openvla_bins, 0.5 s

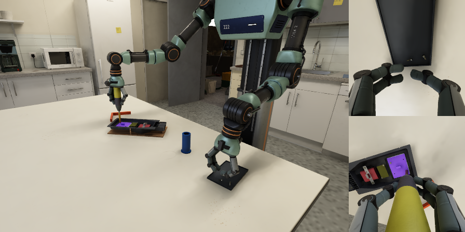R -315 -80 1077, -2 93 37, -93 -15 32, 28, tips 0 -24 146, 12 21 146, -12 21 146. L 157 201 673, -18 93 32, 61 36 -70, 12, tips 0 15 130, 12 -14 130, -12 -14 131. Base. Camera 1221, 0 -94 -35

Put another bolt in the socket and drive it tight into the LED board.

128 130 129 128 128 128 27 128 128 128 128 128 128 128 128 128 128 128 128 128 128 128 24 128 128 128 128 128 128 128 128 128 128 128 128
